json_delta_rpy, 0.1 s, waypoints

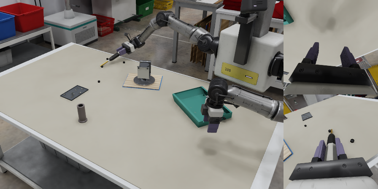R 165 -883 79, 94 -24 -24, -25 -97 0, 28. L 551 109 166, 3 -3 -100, 71 71 0, 64. Base. Camera 1416 536 899, -61 -58 -53, -69 73 -1

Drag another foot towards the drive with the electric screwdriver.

{"right": {"position": {"x": 1.8, "y": 10.5, "z": 0.1}, "rotation": {"roll": -0.1, "pitch": -0.2, "yaw": -0.9}, "grip": 0.00}, "left": {"position": {"x": -0.8, "y": -0.5, "z": 0.3}, "rotation": {"roll": 0.0, "pitch": 0.1, "yaw": 0.0}}}
